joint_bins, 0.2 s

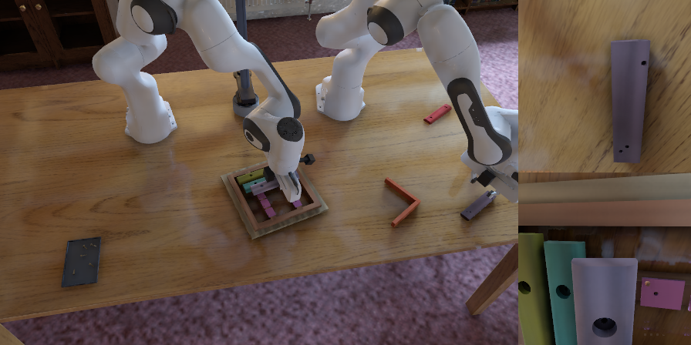R joints 44 28 3 121 9 41 114, 425 43 75, -21 -2 -98, 95 24 -21, 31. L joints 7 37 -39 115 41 48 58, 564 642 89, -1 -14 -99, 90 44 -7, 50. Camera 1261 -161 1137, -63 11 -77, 16 99 0

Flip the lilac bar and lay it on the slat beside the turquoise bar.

129 132 128 128 126 125 128 81 128 141 128 124 130 111 134 161
